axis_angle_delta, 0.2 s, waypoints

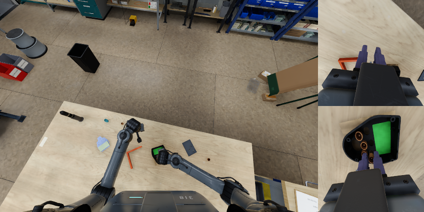R 161 -29 60, 0 -1 -100, 96 29 0, 16. L 340 154 123, 0 0 -100, 14 -99 0, 21. Base. Head 0 69. Camera 216 0 970, 36 0 -93, 0 -100 0

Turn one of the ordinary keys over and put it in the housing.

right position: 0.0 0.0 -0.5; rotation: 1.00 0.00 0.00 0.5; gripper: 0.9
base: 0.0 0.0 0.0
